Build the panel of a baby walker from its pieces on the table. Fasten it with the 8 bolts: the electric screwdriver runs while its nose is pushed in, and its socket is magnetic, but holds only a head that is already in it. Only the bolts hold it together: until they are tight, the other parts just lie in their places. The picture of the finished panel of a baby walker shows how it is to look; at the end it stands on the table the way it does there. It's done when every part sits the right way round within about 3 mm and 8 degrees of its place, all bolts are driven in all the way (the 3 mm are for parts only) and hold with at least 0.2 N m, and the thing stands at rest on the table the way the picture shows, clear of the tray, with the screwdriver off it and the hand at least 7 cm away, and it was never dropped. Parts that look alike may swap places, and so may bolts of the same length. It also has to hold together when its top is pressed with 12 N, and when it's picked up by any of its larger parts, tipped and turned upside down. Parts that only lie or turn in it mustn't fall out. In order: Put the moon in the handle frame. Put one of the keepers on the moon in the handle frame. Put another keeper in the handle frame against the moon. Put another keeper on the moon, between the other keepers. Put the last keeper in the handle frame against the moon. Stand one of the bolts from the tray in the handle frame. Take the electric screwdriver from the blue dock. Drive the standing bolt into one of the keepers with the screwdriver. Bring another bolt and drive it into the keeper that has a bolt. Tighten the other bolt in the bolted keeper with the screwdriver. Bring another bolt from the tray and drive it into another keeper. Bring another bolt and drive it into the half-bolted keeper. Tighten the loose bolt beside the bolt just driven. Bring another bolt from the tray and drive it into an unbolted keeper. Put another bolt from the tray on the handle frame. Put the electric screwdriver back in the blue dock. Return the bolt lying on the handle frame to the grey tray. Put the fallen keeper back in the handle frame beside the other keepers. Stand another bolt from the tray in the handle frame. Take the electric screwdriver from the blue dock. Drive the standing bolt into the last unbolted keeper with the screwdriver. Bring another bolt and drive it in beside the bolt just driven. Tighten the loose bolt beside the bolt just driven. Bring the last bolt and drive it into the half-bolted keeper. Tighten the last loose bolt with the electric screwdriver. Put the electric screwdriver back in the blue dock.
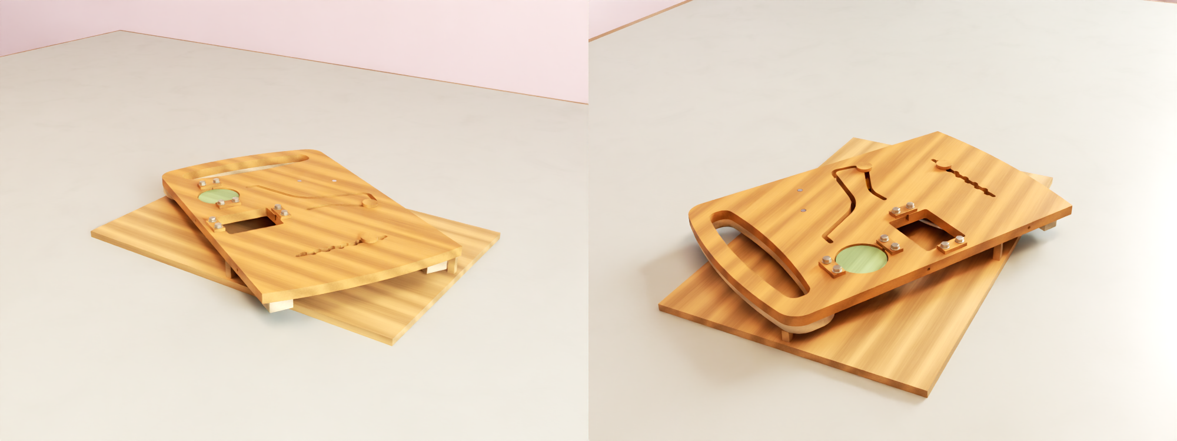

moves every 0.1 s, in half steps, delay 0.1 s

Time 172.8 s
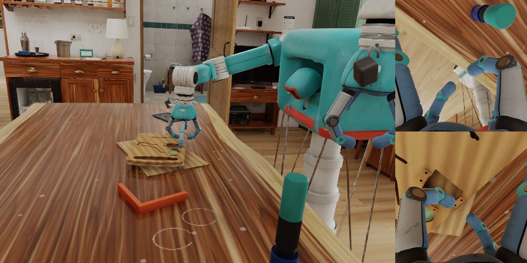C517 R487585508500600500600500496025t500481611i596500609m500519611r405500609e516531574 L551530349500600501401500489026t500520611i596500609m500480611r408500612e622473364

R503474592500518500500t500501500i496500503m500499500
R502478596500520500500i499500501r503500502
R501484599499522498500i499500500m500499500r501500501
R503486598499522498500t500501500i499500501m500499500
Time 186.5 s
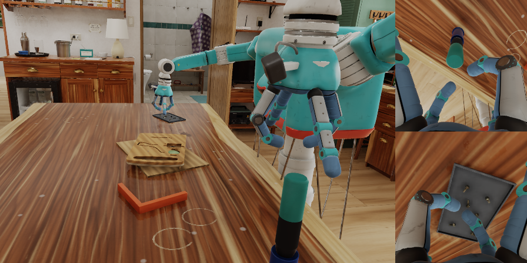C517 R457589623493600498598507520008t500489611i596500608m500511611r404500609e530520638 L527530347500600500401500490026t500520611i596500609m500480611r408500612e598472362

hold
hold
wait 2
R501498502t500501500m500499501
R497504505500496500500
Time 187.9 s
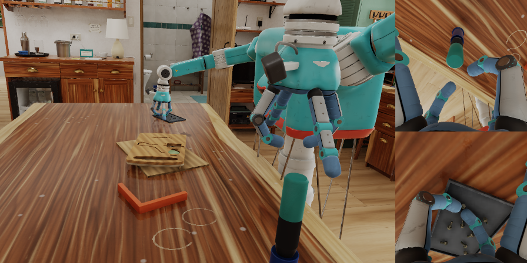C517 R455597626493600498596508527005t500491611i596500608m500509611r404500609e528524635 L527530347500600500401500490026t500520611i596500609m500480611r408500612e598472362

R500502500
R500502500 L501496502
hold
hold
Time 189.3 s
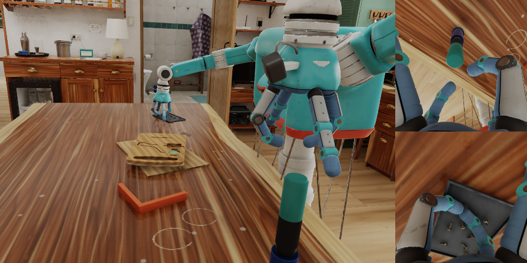C517 R455598626493600498596508527000t500494610i593500611m500506610r407500611e528525635 L527530347500600501401500490026t500520611i596500609m500480611r408500612e598472362

Ri495500504r505500504
R502498499499500498500t500503499i495500504m500496498r505500504
R502492499501500496500t500502499i494500504r506500504
R500486500502500493500i494500504m500497498
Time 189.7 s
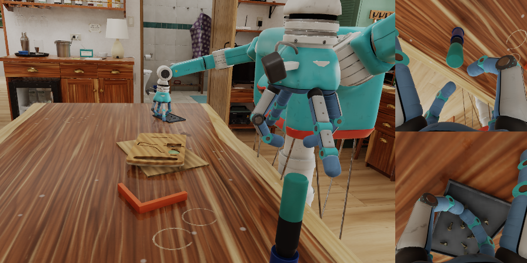C517 R455598626494600498596507527000t500495611i589500614m500506610r411500615e528525635 L527530347500600500401500490026t500520611i596500609m500480611r408500612e598472362

R500476500502500493500i496500502
R499474498502500493500i499500500m500498499r501500500
R500480500502500493500t500501499i502500499r499500499
R500486500i503500498r497500498
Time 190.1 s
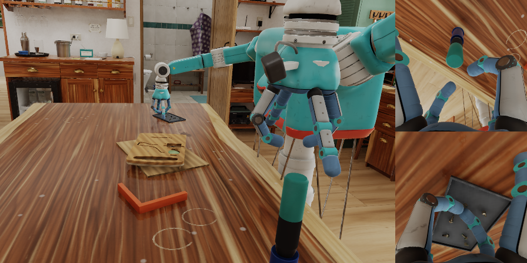C517 R455593626500600500596501527000t500495611i585500617m500506611r415500617e525523634 L527530347500600500401500490026t500520611i596500609m500480611r408500612e598472362

R500492500501500497500i503500498
Rr497500499
Ri502500499r498500499
hold
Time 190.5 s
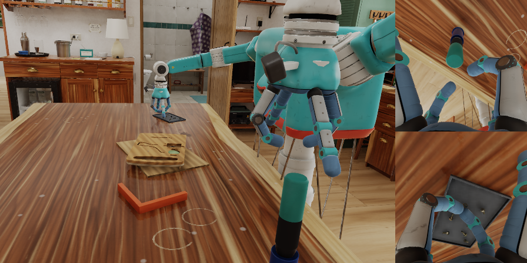C517 R455593626501600500596499527000t500495611i588500615m500506611r411500615e524523634 L527530347500600500401500490026t500520611i596500609m500480611r408500612e598472362

Rr497500498
Ri501500500
hold
hold
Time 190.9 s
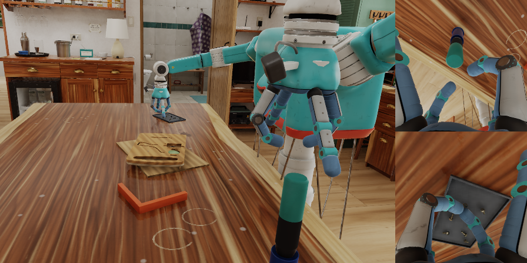C517 R455593626501600500596499527000t500495611i590500614m500506611r410500614e524523634 L527530347500600500401500490026t500520611i596500609m500480611r408500612e598472362

R502496499i502500498
R501494497
R503488489
R502478474
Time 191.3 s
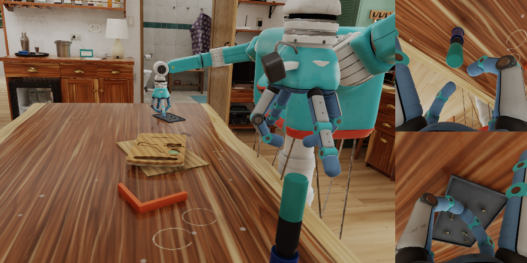C517 R455592625501600500596499527000t500495611i589500615m500506611r409500613e525523634 L527530347500600500401500490026t500520611i596500609m500480611r408500612e598472362

R505466456500498500500i504500497
R506458443500496500500
R507458437
R510462434500498500500
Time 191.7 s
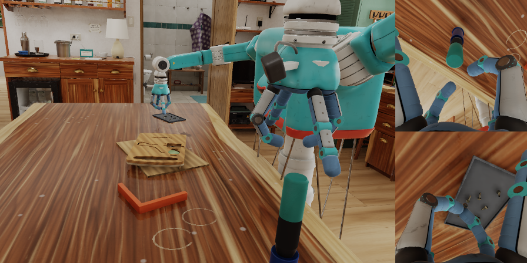C517 R456586615500600500596500529000t500495611i591500613m500506611r409500613e524520634 L527530347500600500401500490026t500520611i596500609m500480611r408500612e598472362

R508470430500496500500
R510480427
R511490425500496500500
R508494423498496501500
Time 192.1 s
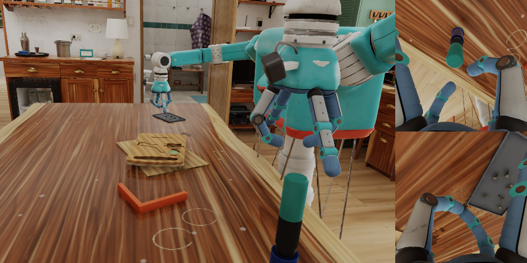C517 R457581599500600501595500531000t500495611i593500612m500506611r409500613e522519632 L527530347500600500401500490026t500520611i596500609m500480611r408500612e598472362

R508496422497496499500
R508494422499496498500
R507496420500496500500
R507500420500496500500
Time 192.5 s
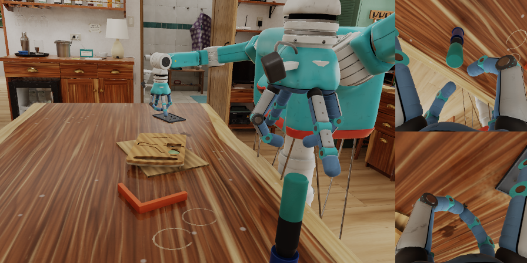C517 R459580580500600500594500534000t500495611i593500612m500506611r409500613e515523626 L527530347500600500401500490026t500520611i596500609m500480611r408500612e598472362

R508500422500496500500
R508496422500496500500
R510496423500496500500
R510496421498496501500
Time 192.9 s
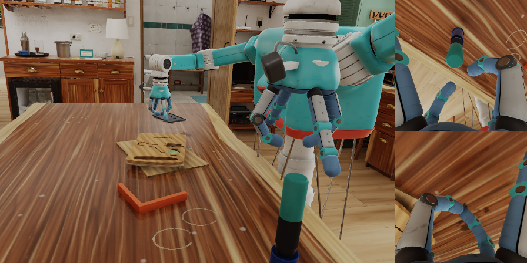C517 R460581564500600500593499536000t500495611i593500612m500506610r409500613e509526619 L527530347500600500401500490026t500520611i596500609m500480611r408500612e598472362

R510496423500496500500
R508496423500496500500
R508496423500496500500
R508496422500496500500
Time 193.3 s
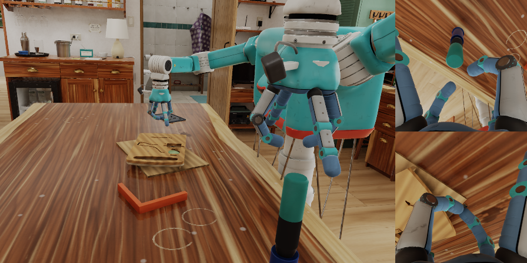C517 R462581547500600500592499539000t500495611i593500612m500506610r409500613e503529609 L527530347500600500401500490026t500520611i596500609m500480611r408500612e598472362

R505494420498496501500
R505496420498496501500
R508496422501496502500
R510496423501496502500
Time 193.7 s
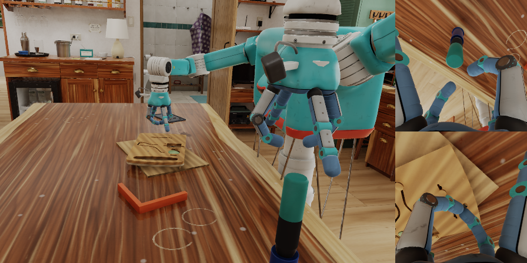C517 R464580527500600500591500542000t500495611i593500612m500506610r409500613e496531592 L527530347500600500401500490026t500520611i596500609m500480611r408500612e598472362

R510498423500496500500t500501500
R510500423500496500500
R510504421500496500500
R510508421498496501500t500501499
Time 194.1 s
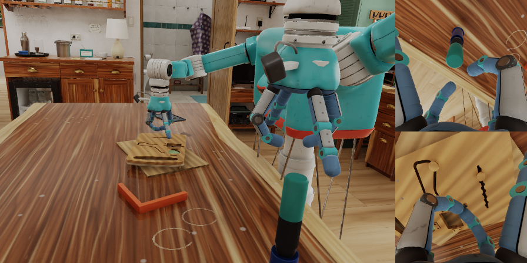C517 R465581512500600501589500545000t500495611i593500612m500506610r409500613e493531581 L527530347500600500401500490026t500520611i596500609m500480611r408500612e598472362

R508510428m500498498
R507512437500498500500
R506512448
R505510458m500498499
